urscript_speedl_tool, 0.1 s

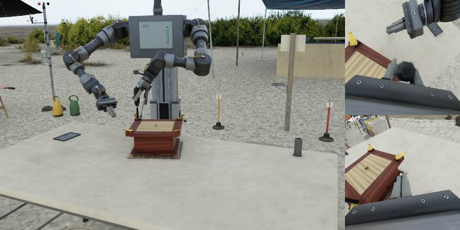R -342 493 1885, 49 50 -71, -82 0 -57, 2. L -228 422 1987, -56 81 -15, -26 0 97, 31. Base. Camera 698, -1 26 97, 100 2 0

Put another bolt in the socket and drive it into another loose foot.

speedl(in_tool([0.000, 0.000, 0.000, 0.00, 0.00, 0.00]), a=5) # right
rq_move(255) # right
speedl(in_tool([0.021, 0.000, -0.028, 0.00, 0.00, 0.00]), a=5) # left
rq_move(254) # left
set_base([0.000, 0.000, 0.00])
